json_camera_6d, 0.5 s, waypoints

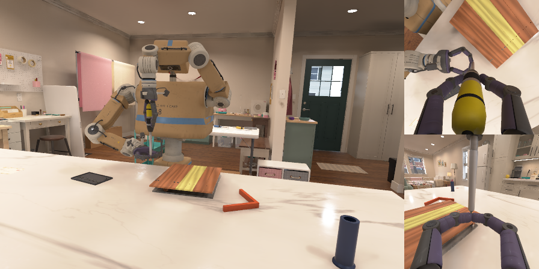R -218 98 1031, 51 17 -84, -86 6 -51, 0, tips 0 -7 129, 0 5 130. L -215 -47 1014, -1 98 19, 57 16 -81, 25, tips 0 21 145, 0 -20 146. Base. Camera 378, 4 -99 -16
{"right": {"position": [-0.218, 0.098, 1.031], "rotation": [0.039, -0.984, -0.173, -0.858, 0.056, -0.511], "gripper": 0.000, "thumb": [0.000, -0.007, 0.129], "index": [0.000, 0.005, 0.130]}, "left": {"position": [-0.215, -0.047, 1.014], "rotation": [0.825, -0.105, 0.556, 0.565, 0.163, -0.809], "gripper": 0.025, "thumb": [0.000, 0.021, 0.145], "index": [0.000, -0.020, 0.146]}, "base": [0.000, 0.000, 0.000]}

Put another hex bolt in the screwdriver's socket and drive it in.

{"right": {"position": [-0.218, 0.098, 1.031], "rotation": [0.040, -0.984, -0.173, -0.858, 0.055, -0.511], "gripper": 0.000, "thumb": [0.000, -0.003, 0.126], "index": [0.000, 0.004, 0.130]}, "left": {"position": [-0.215, -0.047, 1.014], "rotation": [0.756, -0.118, 0.644, 0.654, 0.161, -0.739], "gripper": 0.010, "thumb": [0.000, -0.001, 0.136], "index": [0.000, 0.015, 0.128]}, "base": [0.000, 0.000, 0.000]}
